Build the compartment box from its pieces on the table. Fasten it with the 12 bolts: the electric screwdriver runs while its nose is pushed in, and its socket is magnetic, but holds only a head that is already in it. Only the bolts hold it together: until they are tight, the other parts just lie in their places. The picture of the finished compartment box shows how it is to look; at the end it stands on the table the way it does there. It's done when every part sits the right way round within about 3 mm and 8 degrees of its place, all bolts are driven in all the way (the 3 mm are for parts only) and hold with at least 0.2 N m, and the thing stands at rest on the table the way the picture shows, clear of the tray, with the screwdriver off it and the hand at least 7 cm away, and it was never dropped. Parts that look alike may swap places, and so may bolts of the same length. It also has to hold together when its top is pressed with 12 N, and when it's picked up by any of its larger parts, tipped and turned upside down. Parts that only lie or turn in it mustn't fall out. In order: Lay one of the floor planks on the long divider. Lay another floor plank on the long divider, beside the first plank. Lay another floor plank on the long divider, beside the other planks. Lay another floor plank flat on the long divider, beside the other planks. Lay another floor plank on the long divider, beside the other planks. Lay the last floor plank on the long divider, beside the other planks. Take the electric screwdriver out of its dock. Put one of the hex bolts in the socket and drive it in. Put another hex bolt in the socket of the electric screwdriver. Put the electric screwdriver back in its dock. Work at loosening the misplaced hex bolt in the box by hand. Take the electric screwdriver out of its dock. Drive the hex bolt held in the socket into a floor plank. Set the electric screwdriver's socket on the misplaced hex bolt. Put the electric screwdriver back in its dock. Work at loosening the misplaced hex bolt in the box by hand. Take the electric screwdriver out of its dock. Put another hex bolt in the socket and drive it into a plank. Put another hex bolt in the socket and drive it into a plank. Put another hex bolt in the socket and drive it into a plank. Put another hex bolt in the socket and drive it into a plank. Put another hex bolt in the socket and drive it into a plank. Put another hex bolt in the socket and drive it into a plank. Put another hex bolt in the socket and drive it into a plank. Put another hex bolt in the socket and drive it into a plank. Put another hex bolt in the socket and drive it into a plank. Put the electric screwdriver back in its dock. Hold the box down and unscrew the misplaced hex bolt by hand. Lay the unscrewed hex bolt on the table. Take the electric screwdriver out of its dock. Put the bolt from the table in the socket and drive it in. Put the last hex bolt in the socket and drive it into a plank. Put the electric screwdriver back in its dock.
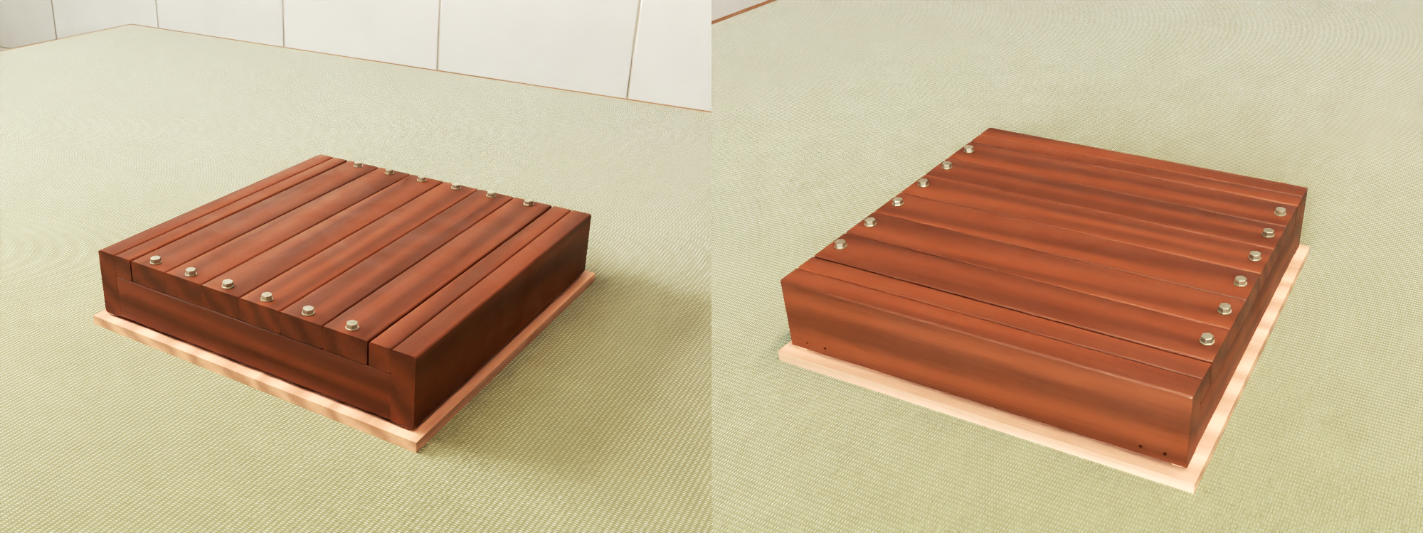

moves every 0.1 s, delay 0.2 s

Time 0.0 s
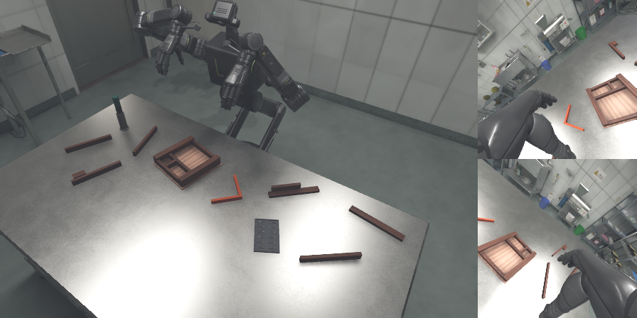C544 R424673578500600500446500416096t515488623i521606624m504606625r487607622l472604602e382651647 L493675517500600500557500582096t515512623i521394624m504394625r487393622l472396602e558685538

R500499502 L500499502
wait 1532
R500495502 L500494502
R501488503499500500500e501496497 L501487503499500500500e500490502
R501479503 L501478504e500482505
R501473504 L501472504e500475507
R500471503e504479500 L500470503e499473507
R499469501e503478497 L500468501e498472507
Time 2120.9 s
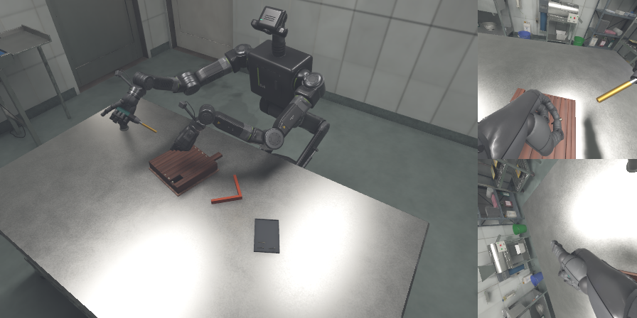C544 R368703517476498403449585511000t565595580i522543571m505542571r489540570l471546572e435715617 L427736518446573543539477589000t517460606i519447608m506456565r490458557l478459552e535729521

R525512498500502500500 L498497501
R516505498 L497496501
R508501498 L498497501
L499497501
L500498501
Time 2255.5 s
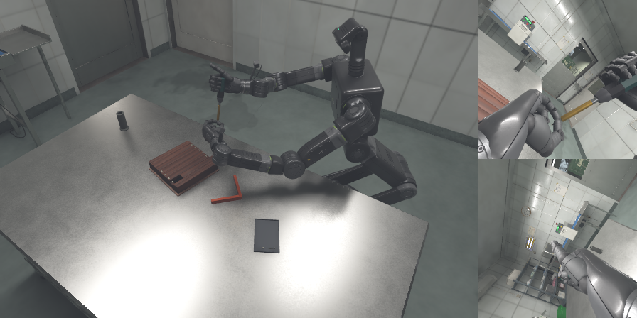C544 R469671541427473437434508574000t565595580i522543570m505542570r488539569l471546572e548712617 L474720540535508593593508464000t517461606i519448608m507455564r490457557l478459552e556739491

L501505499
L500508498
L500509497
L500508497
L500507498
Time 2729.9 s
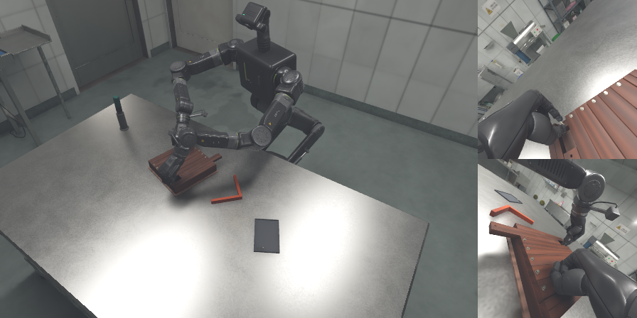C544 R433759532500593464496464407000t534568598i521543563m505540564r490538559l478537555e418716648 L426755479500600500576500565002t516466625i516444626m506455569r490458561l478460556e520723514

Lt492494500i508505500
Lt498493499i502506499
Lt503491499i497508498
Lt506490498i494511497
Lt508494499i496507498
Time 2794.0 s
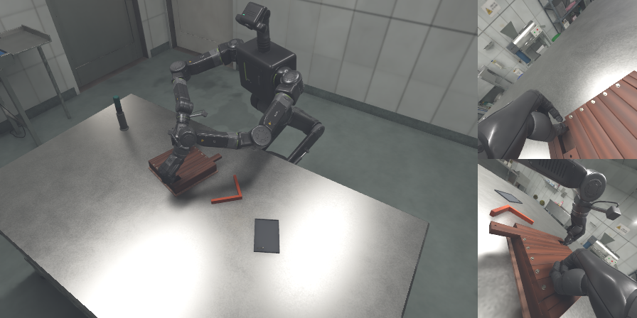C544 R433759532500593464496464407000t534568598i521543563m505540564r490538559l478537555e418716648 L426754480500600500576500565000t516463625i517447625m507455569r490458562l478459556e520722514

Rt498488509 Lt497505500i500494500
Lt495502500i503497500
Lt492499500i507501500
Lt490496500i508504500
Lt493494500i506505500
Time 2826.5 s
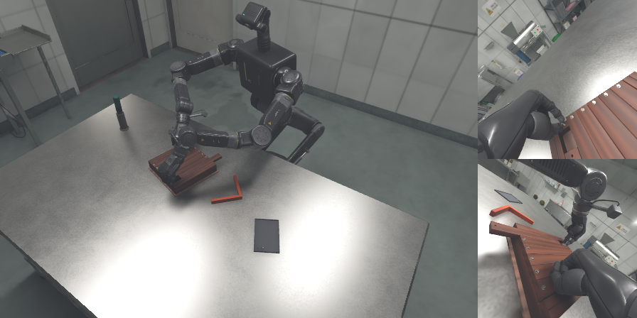C544 R433759532500593464496464407000t534568598i521543563m505540564r490538559l478537555e418716648 L426753479500600500576500565000t510461625i521449625m507455569r490458562l478459556e520722514

hold
Lt507490497
hold
Lt502502500i499496500
Lt502505500i499494500
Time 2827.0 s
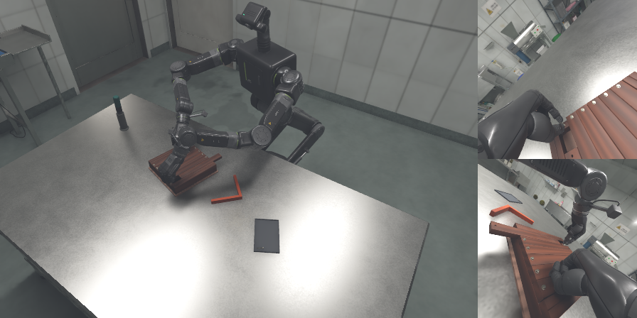C544 R433759532500593464495464407000t534568598i521543563m505540564r490538559l478537555e418716648 L426753479500600500576500565000t514463625i517447625m507455569r490458562l478459556e520722514

Lt501504500i500495500
Lt496502500i503498500
Lt492498500i507501500
Lt490495500i508504500
Lt494494500i505505500
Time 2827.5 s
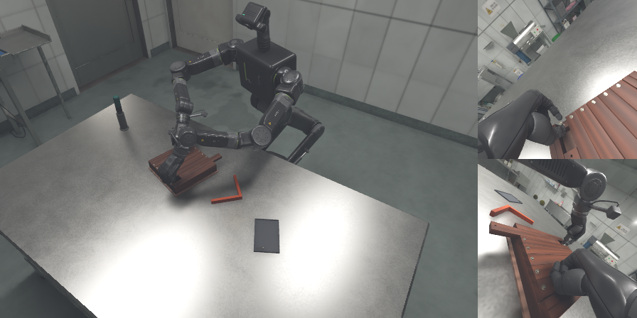C544 R433759532500593464496464407000t534568598i521543563m505540564r490538559l478537555e418716648 L426754479500600500576500565004t514467625i518442625m507455569r490458562l478459556e520722514

Lt500493499i500506499
Lt505491498i496509498
Lt508490498i496510497
Lt508495500i497505499
Rt498487509 Lt508495499
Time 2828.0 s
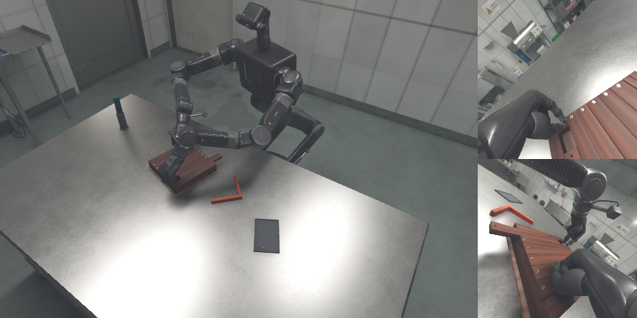C544 R433759532500593464496464407000t534568598i521543563m505540564r490538559l478537555e418716648 L426754479500600500576500565000t508460625i523449625m507455569r490458562l478459556e520722514

Li498505498
Lt508493498i498506497
hold
Lt507491497i498507497
Lt507490497
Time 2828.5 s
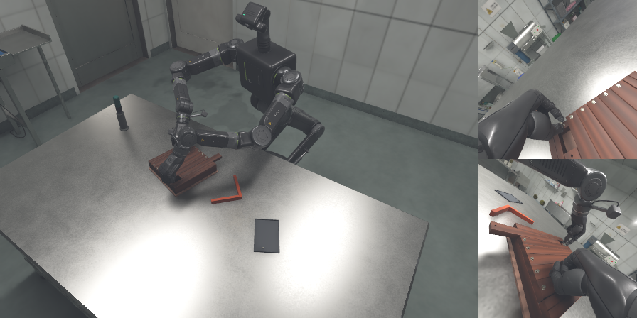C544 R433759532500593464495464407000t534567598i521542563m505540564r490538559l478537555e418716648 L426754479500600500576500565000t511462625i520448625m507455569r490458562l478459556e520722514

Rt498488510 Lt506490496
hold
Lt502501500i499498500
Lt501504500i498495500
Li499495500
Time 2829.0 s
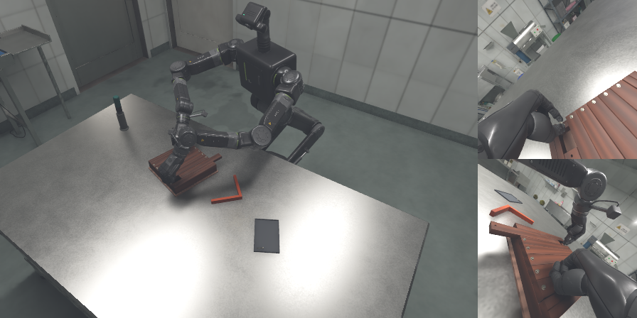C544 R433759532500593464496464407000t534567598i521542563m505540564r490538559l478537555e418716648 L426754479500600500576500565000t514464625i517446626m507455569r490458562l478459556e520722514

Lt497502500i502497500
Lt493500500i506500500
Lt491496500i509503500
Rt498489510 Lt492495500i507505500
Lt498494499i503506499
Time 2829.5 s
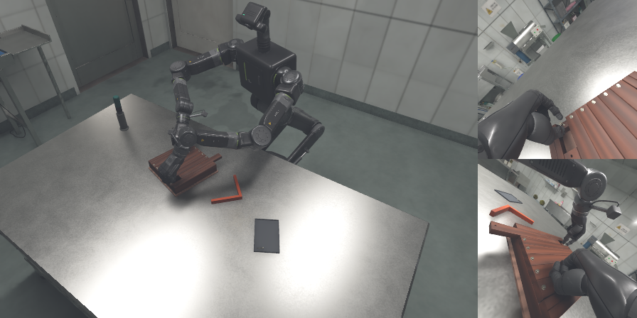C544 R433759532500593464496464407000t534567598i521542563m505540564r490538559l478537555e418716648 L426754479500600500576500565004t512467625i519442626m507455569r490458562l478459556e520722514

Lt504492499i498508498
Rt498489509 Lt507490498i495511497
Lt508494499i495507498
Lt508495499
hold
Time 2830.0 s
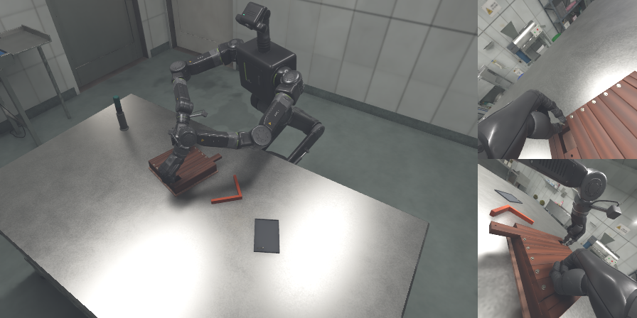C544 R433759532500593464496464407000t534568598i521543563m505540564r490538559l478537555e418716648 L426754479500600500576500565000t508460625i523450625m507455569r490458562l478459556e520722514

Lt508493498
Li498506497
Lt507491497
Li498507497
Lt506490497
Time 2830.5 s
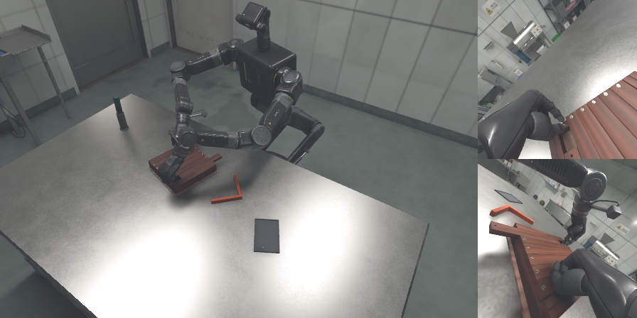C544 R433759532500593464496464407000t534568598i521543563m505540564r490538559l478537555e418716648 L426754479500600500576500565000t512463625i520448626m507455569r490458562l478459556e520722514

hold
Lt502500500i499499500
Lt501503500i499497500
Lt501504499i499495499
Lt499503499i501496499
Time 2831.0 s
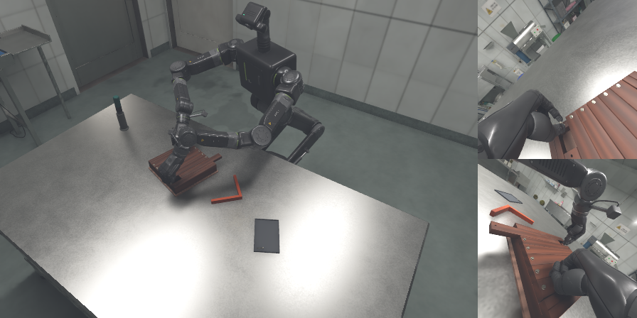C544 R433759532500593464496464407000t534568598i521543563m505540564r490538559l478537555e418716648 L426754479500600500576500565000t515464625i517446626m507455569r490458562l478459556e520722514

Lt495501500i504498500
Lt491498500i507502500
Lt491495500i508505500
Lt496494500i505506500
Lt502493499i500507499
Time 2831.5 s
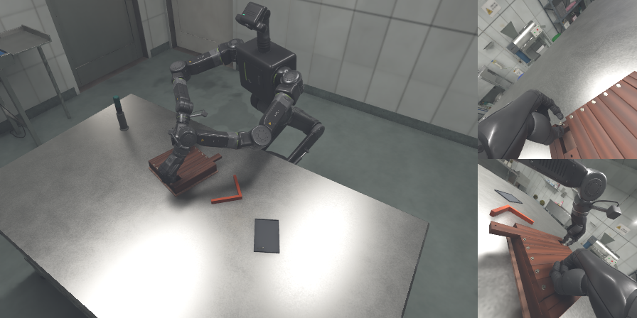C544 R433759532500593464496464407000t534568598i521543563m505540564r490538559l478537555e418716648 L426754479500600500576500565002t508466625i522443625m507455569r490458562l478459556e520722514

Lt506490499i496509498
Lt507490498i495510497
Lt508495499i497505498
Lt508495499
Li498503498
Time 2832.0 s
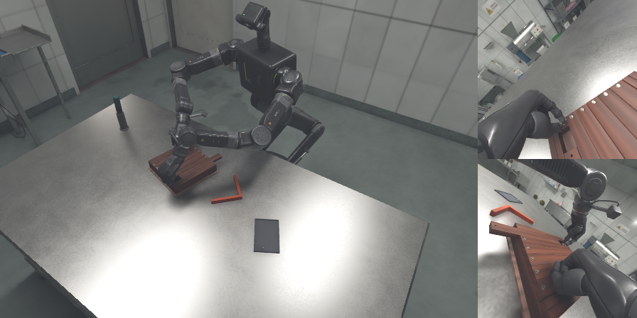C544 R433759532500593464496464407000t534568598i521543563m505540564r490538559l478537555e418716648 L426754480500600500576500565000t508460625i522451625m507455569r490458562l478459556e520722514

Lt508492498i498504498
Rt499489509 Lt507491497i498504498
Li498505498
Lt504490496
Li499505498
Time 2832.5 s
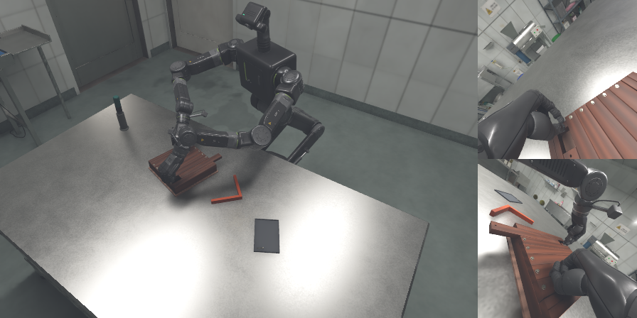C544 R433760532500593464495464407000t534568598i521543563m505540564r490538559l478537555e418716648 L426754480500600500576500565000t516462626i519450624m507455569r490458562l478459556e519722514

Rt498489509 Lt500493497
Lt497505500i499494501
Lt497509501i499491501
Lt496508501
Lt494504500i503496500
Lt491499500i506500500
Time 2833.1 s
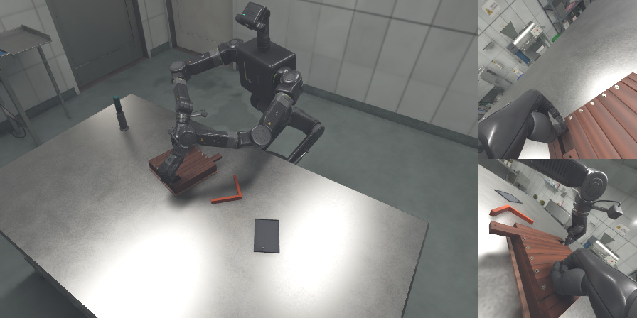C544 R433760532500593464495464407000t534568598i521543563m505540564r490538559l478537555e418716648 L426754480500600500576500565000t519462624i517447624m507455569r490458562l478459556e519722514

Lt490496500i508504500
Lt493494500i506505500
Lt499493500i501506500
Lt504491499i497508498
Lt507490498i495510497
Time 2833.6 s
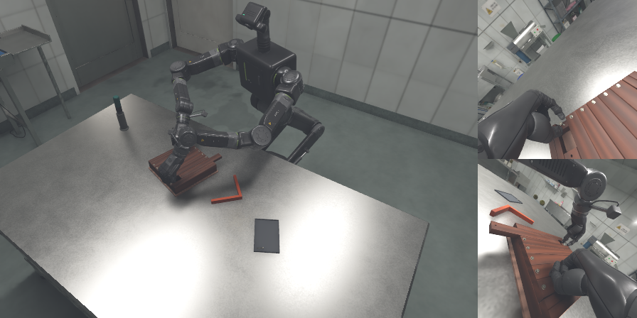C544 R433760532500593464496464407000t534568598i521543563m505540564r490538559l478537555e418716648 L426754479500600500576500565001t507465625i524444625m507455569r490458562l478459556e520722514

Lt509494499i497506498
Rt498488509 Li498504499
Lt508495499
Lt507493498i498506498
Lt507492497i498506497
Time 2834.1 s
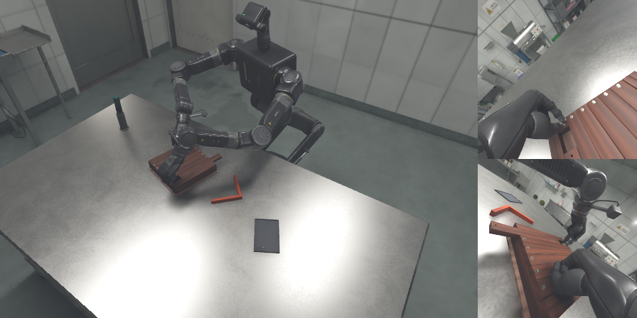C544 R433760532500593464496464407000t534568598i521543563m505540564r490538559l478537555e418716648 L426754479500600500576500565000t509460625i522449625m507455569r490458562l478459556e520722514

Li498507497
Lt507491497i498507497
Lt506490497
hold
Lt500500499i499498500
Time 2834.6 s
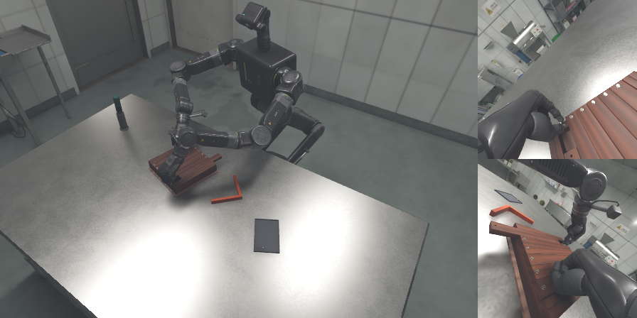C544 R433760532500593464495464407000t534568598i521543563m505540564r490538559l478537555e418716648 L426754480500600500576500565000t514463625i518447625m507455569r490458562l478459556e520722514

Lt497505500i499495500
Lt496507500i498493500
Lt495504500i501496500
Lt493500500i505499500
Lt491497500i509502500
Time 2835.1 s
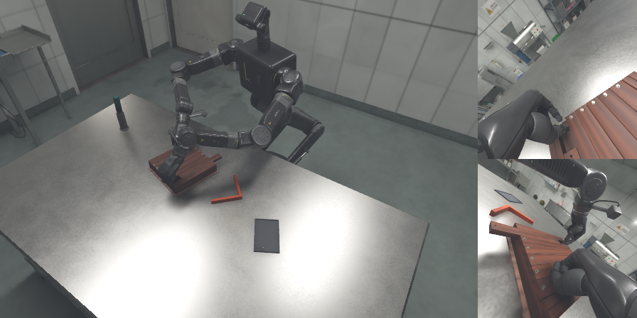C544 R433760532500593464495464407000t534568598i521543563m505540564r490538559l478537555e418716648 L426754479500600500576500565002t516466625i516444625m507455569r490458562l478459556e520722514

Lt492495500i508504500
Lt497494500i504505500
Lt502492499i498507499
Lt506490498i495510497
Lt507491498i495510497
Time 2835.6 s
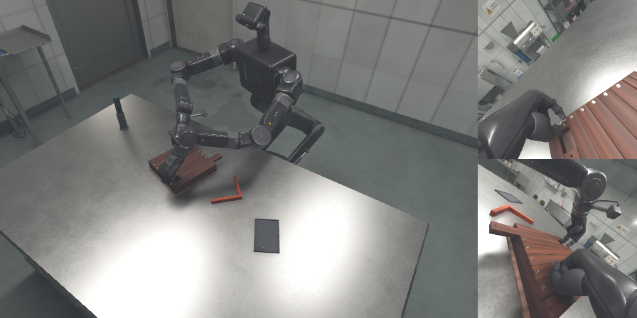C544 R433760532500593464496464407000t534568598i521543563m505540564r490538559l478537555e418716648 L426754479500600500576500565000t507464625i526445625m507455569r490458562l478459556e520722514

Lt508495500i497505499
Rt498489510 Lt508495499i498504498
Lt508494498
Lt508493497i499506497
Lt508492497i498507497
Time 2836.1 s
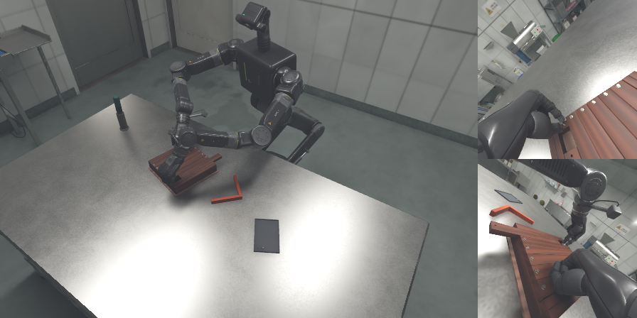C544 R433760532500593464496464407000t534568598i521543563m505540564r490538559l478537555e418716648 L426754479500600500576500565000t509461625i521448626m507455569r490458562l478459556e520722514

Lt507491497
Lt507490497
Li500508497
Rt498489509
Lt501502500i498497500
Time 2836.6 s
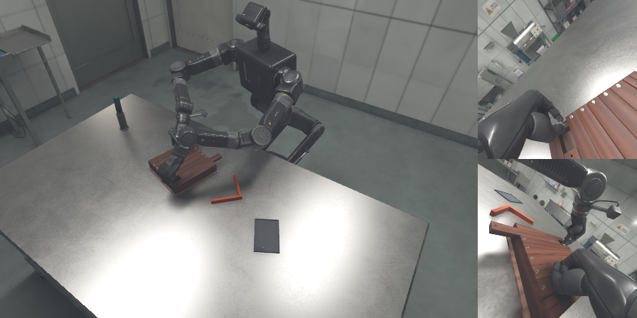C544 R433760532500593464496464407000t534568598i521543563m505540564r490538559l478537555e418716648 L426754479500600500576500565000t513463625i518447625m507455569r490458562l478459556e520722514

Lt501504500i499495500
Lt500504500i500495500
Lt496502500i504498500
Lt492498500i507501500
Lt490495500i508504500
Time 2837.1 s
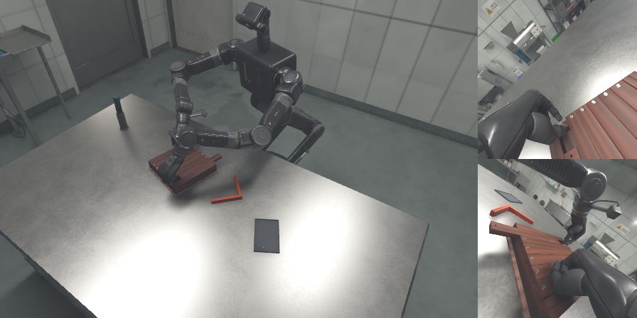C544 R433759532500593464496464407000t534568598i521543563m505540564r490538559l478537555e418716648 L426754480500600500576500565002t515466625i516443625m507455569r490458562l478459556e520722514

Lt494494500i505505500
Lt500493499i500506499
Lt505491498i496509497
Lt508490498i496511497
Lt508495499i497505499
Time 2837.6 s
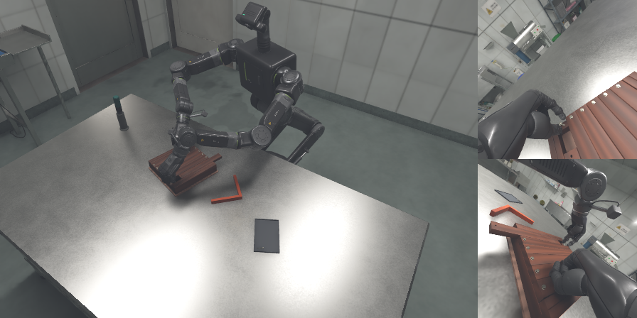C544 R433760532500593464496464407000t534568598i521543563m505540564r490538559l478537555e418716648 L426754480500600500576500565000t507462625i525446626m507455569r490458562l478459556e520722514

L500499500t508495499
Li498504498
Lt507493498i498505497
Lt507492497
Lt507491497i498506497
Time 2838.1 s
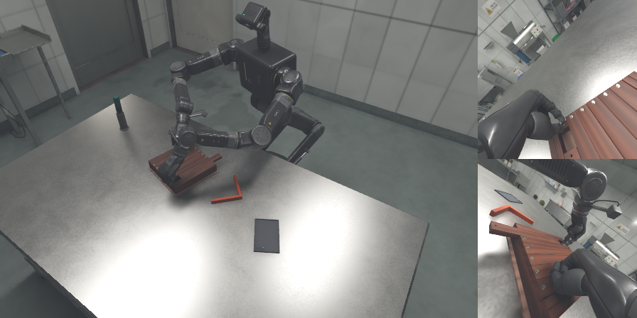C544 R433760532500593464496464407000t534568598i521543563m505540564r490538559l478537555e418716648 L426753480500600500576500565000t510462625i521449625m507455569r490458562l478459556e520722514

Li498507497
Rt498488509 Lt506490497
hold
Lt501500499i500497500
Lt500504499i499494500
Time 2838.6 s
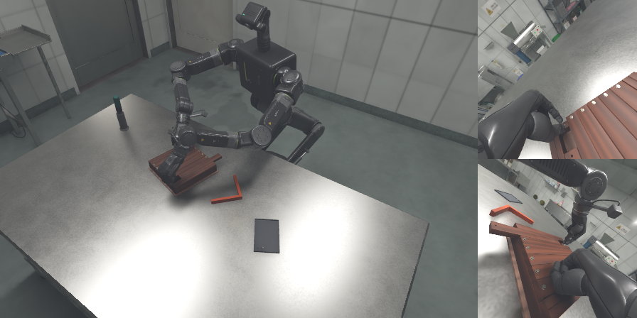C544 R433760532500593464496464407000t534568598i521543563m505540564r490538559l478537555e418716648 L426753480500600500576500565000t514463625i517448625m507455569r490458562l478459556e520722514

Lt499504500
Lt497503500i502497500
Lt493500500i506500500
Lt491496500i509503500
Lt492495500i508505500
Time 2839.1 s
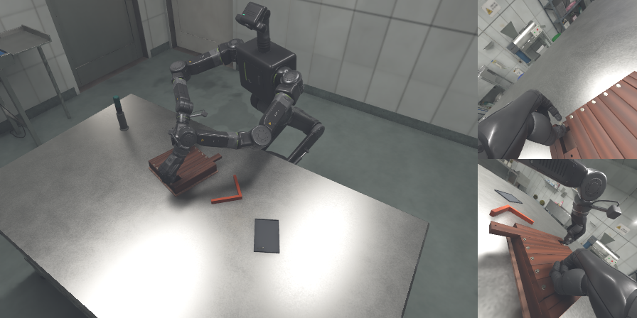C544 R433759532500593464496464407000t534568598i521543563m505540564r490538559l478537555e418716648 L426754479500600500576500565003t515467625i516442625m507455569r490458562l478459556e520722514

Lt498494500i503506500
Lt503492499i497508499
Lt507490498i495510497
Lt509494499i496507498
hold
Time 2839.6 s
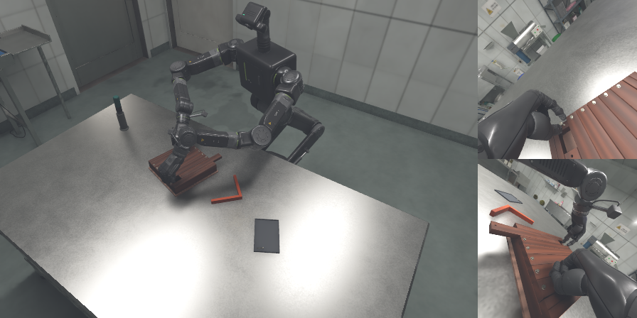C544 R433759532500593464496464407000t534568598i521543563m505540564r490538559l478537555e418716648 L426753479500600500576500565000t507462625i526447625m507455569r490458562l478459556e520722514

Lt508495499i498504498
Li497505497
Lt507493498
Lt508492497
Lt508491497i499506498
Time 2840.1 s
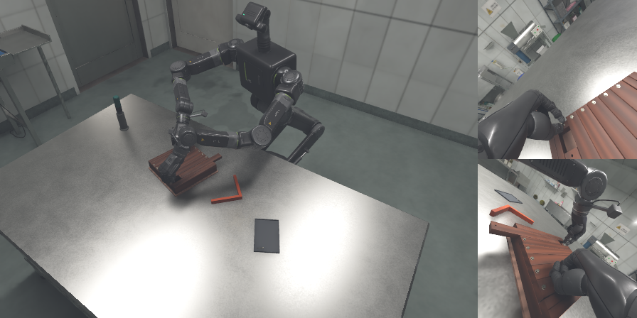C544 R433759532500593464496464407000t534568598i521543563m505540564r490538559l478537555e418716648 L426753480500600500576500565000t510462625i521449625m507455569r490458562l478459556e520722514

Lt507490497
Li499507497
Lt501500500i498498500
Lt499503499i499495500
Lt498506500i499493501
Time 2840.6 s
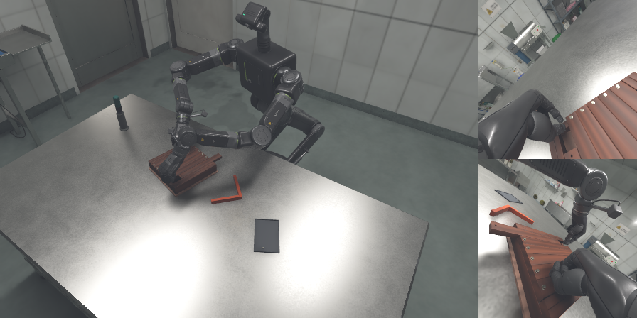C544 R433759532500593464495464407000t534568598i521543563m505540564r490538559l478537555e418716648 L426753480500600500576500565000t515463625i518448625m507455569r490458562l478459556e519722514

Lt497504500i501495500
Lt493501500i504498500
Lt491498500i508502500
Lt491495500i508505500
Lt495494500i504506500
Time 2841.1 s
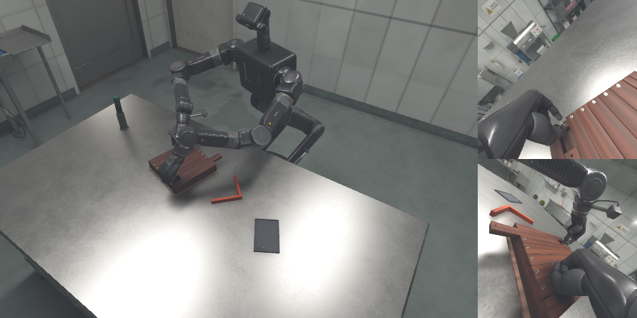C544 R433759532500593464496464407000t534568598i521543563m505540564r490538559l478537555e418716648 L426754479500600500576500565004t513467625i518441625m507455569r490458562l478459556e520722514

Lt501493500i499507499
Lt506491498i496509497
Lt508490498i496510497
Lt508495499i497504499
hold
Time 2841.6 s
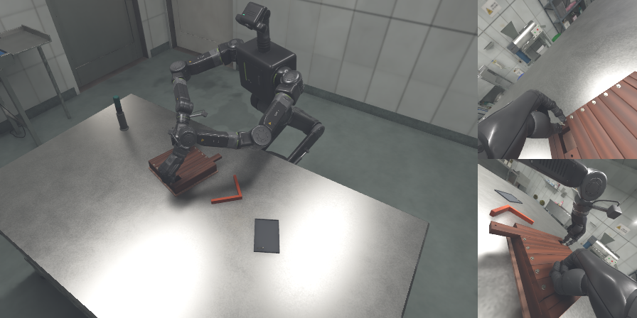C544 R433759532500593464496464407000t534568598i521543563m505540564r490538559l478537555e418716648 L426753479500600500576500565000t508460625i523450625m507455569r490458562l478459556e520722514

Rt498489510
Lt507493498
Li499504498
hold
Li498505497
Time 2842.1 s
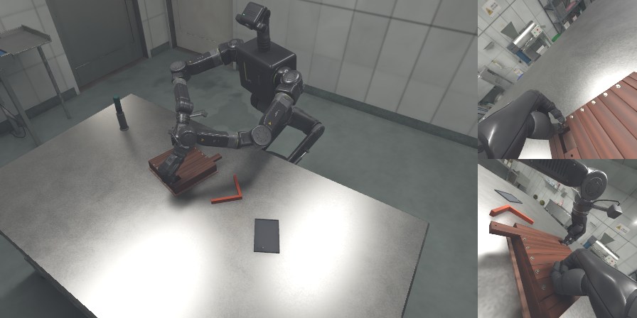C544 R433760532500593464496464407000t534568598i521543563m505540564r490538559l478537555e418716648 L426753480500600500576500565000t511462626i521449625m507455569r490458562l478459556e520722514

Lt506491497
Rt498488509
Lt498500499i501497500
Lt496503499i503495500
hold
